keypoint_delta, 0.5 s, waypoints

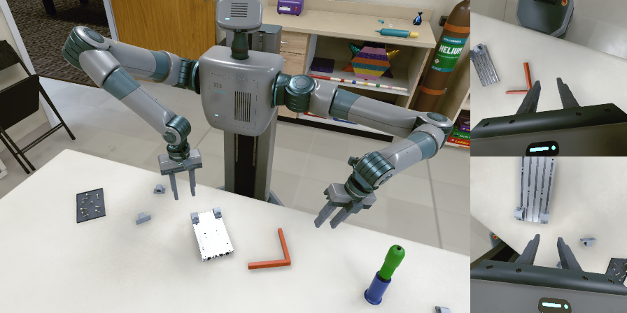R -167 784 773, 0 100 0, -95 0 -30, 46. L 283 773 639, -27 96 12, 96 25 14, 44. Base. Camera 889, 0 63 78, 100 -1 0

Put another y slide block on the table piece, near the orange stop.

R368482524500501500500501500 L641514510431473558463476490 B500500500
